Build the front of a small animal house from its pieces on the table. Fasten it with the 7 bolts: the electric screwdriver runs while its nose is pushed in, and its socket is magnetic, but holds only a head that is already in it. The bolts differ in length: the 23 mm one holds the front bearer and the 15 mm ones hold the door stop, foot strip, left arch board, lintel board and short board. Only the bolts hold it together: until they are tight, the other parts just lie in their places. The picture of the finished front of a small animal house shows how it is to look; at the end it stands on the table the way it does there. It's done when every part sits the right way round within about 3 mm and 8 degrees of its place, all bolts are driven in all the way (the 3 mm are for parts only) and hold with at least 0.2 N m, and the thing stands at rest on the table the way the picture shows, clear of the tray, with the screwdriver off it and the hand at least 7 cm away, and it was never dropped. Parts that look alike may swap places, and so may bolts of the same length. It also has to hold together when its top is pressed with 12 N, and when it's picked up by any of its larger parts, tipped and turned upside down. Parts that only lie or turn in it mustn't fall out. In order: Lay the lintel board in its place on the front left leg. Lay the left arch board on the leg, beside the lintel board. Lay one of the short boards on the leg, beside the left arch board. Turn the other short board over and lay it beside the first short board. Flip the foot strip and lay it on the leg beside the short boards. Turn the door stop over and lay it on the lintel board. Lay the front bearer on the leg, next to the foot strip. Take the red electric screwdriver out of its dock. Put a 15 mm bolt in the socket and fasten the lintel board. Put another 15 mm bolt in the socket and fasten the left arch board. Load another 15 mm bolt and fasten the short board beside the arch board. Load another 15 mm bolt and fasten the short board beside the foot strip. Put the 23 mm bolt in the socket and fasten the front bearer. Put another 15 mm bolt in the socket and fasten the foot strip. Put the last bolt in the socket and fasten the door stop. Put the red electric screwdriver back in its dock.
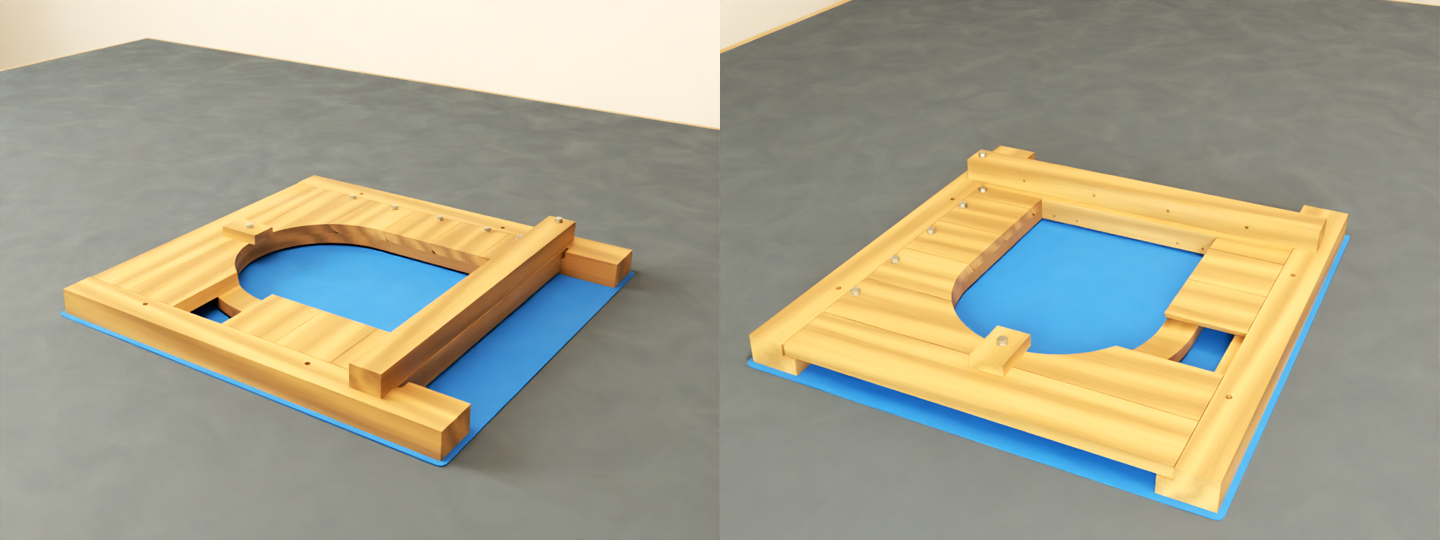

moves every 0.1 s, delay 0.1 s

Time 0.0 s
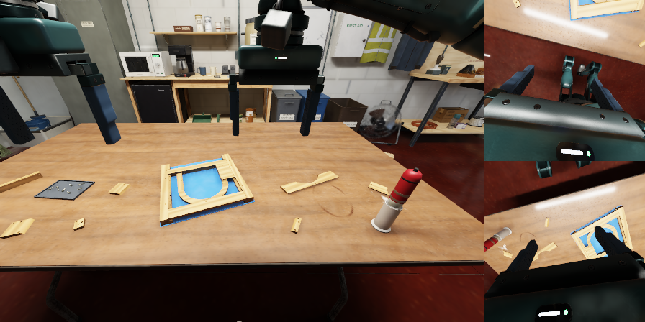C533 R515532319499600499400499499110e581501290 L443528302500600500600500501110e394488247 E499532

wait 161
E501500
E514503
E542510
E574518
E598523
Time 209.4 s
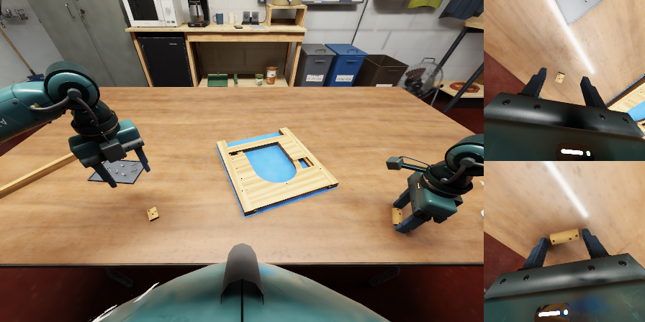C544 R604606303499600500548500588067e637540236 L435583318500600500577500564066e379544271 E500544

R500500500500500500497
hold
R500500500500500500497
hold
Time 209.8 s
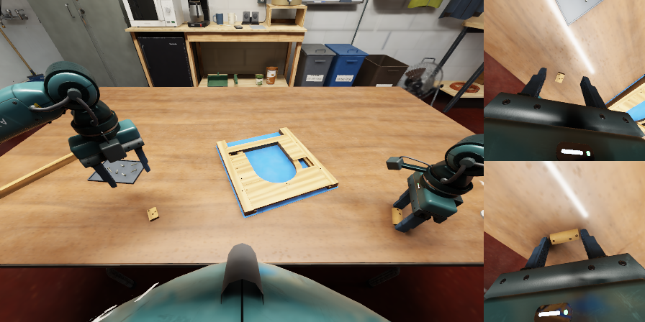C544 R604606303499600500548500588061e637540236 L435583318500600500577500564066e379544271 E500544

R500500500500500500497
hold
R500500500500500500497
hold
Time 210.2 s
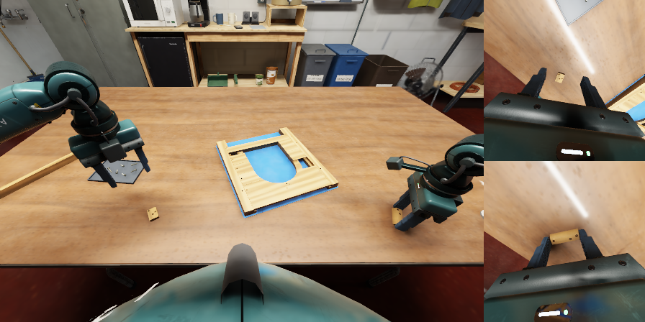C544 R604606303499600500548500588055e637540236 L435583318500600500577500564066e379544271 E500544

R500500500500500500497
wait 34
R500498500 L501499500500500499500
R500495500 L504497502500500497500
R500489501 L508495504499500493500
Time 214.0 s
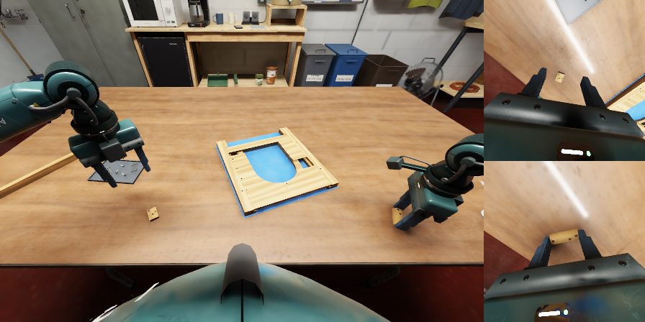C544 R604606303499600500548500588052e637540236 L435583318501600500577499564066e379544271 E500544

R499482501 L515491506497499488500
R494477501500499502500 L520488508496498484500
R485475505501497506500 L524485510496498481500
R476475509503495510500 L525483511495499479500
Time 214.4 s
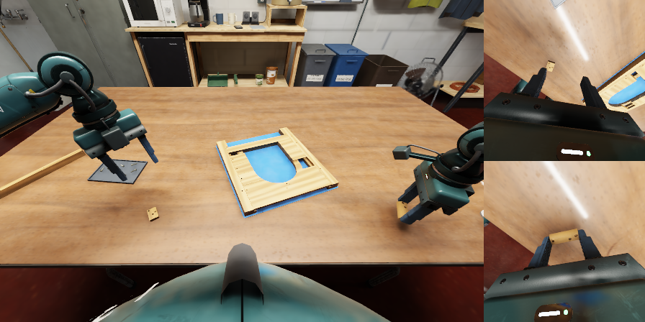C544 R602597304496600501547501588052e637539236 L443578321521598496574487566066e380544272 E500544

R466477512504492514500 L526482511495499478500
R459478514505491517500 L526481511495498478500
R456478514506491518500 L526480512494498478500
R454478515507490519500 L526480512494498478507
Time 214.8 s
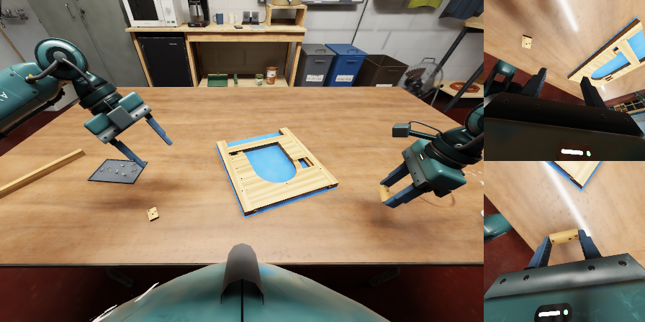C544 R587587309475597506536504593052e637539240 L454570326551585489565470569066e382546275 E500544

R454479517508490519500 L525480512494498479500
R455479517508491519500 L524479512494499479500
R456478516509492519500 L525479511494499478500
R456477515510492518500 L525480511494498478500
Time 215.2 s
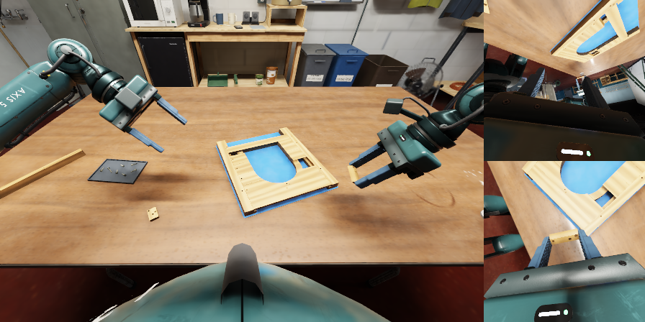C544 R567577317448584511521501598052e636540246 L465561331576563483552457574073e386550280 E500544

R455477514511492518500e496501515 L524480511494499478500
R454478514511493518500 L523480512494499478500
R455478513512494518500 L522480512494499478500
R456478513512494518500 L521481512494499479500
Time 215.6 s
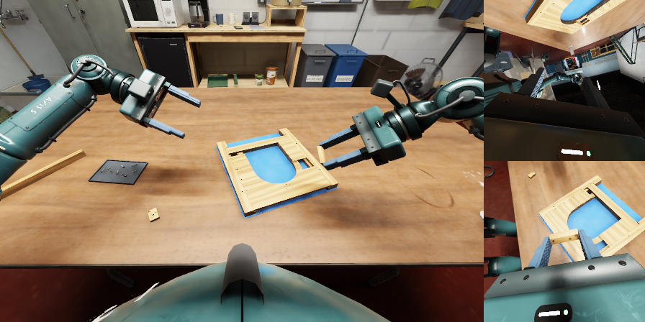C544 R547568323426565516511489599052e634542254 L476553336592533480535450579073e391557284 E500544

R457476514512494518500 L522481511494500481500
R457475515513495518500e489509523 L522484508495500483500
R457475515514496518500 L520488505496500487500
R457476515514497517500 L519492502497499492500
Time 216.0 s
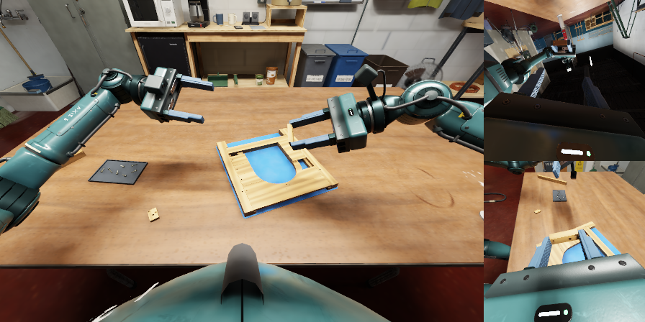C544 R528558329410540519508472596052e629546263 L486545340598505478521449584073e399564288 E500544

R458477516513498517500 L518496499
R460477515513498517500 L517499497e503500504
R464479512512499515500e477522524 L515500497
R472483510510500512500 L512500497
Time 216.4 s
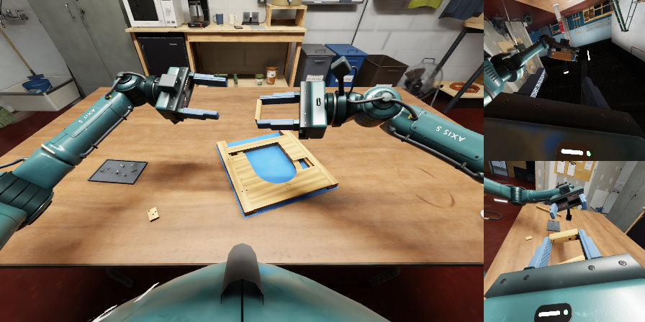C544 R510547336403512521514457589052e621554275 L493543340598500479518450585073e403565290 E500544

R481488507507500508500 L508499497
R490494504504500505500 L505501498
R496498501
hold
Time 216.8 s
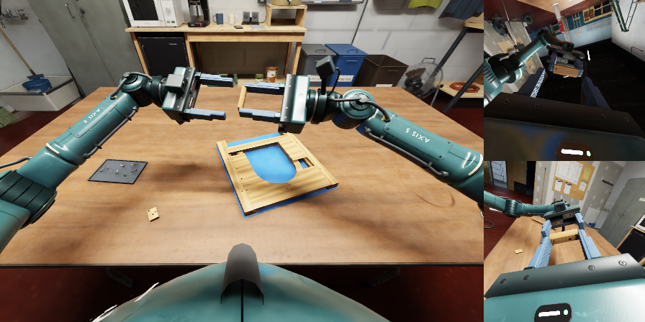C544 R503543338402499522519451585052e614560281 L497543339598500479518450585073e404566290 E500544

hold
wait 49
L500500500500500500497
L502500500
L505499500500500500497
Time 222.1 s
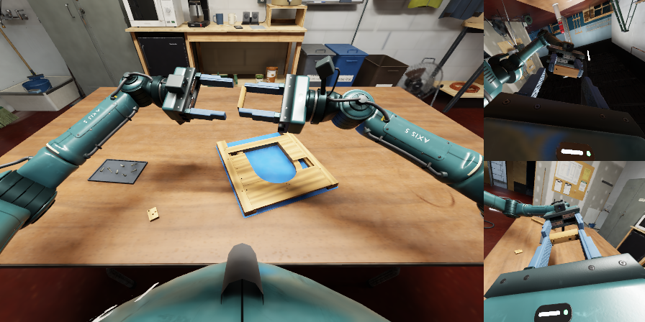C544 R503543338402500522519451585052e614561281 L496543339598500479518450585070e404566290 E500544

L508499500
L511499500500500500497
L512499499
L510499498500500500497
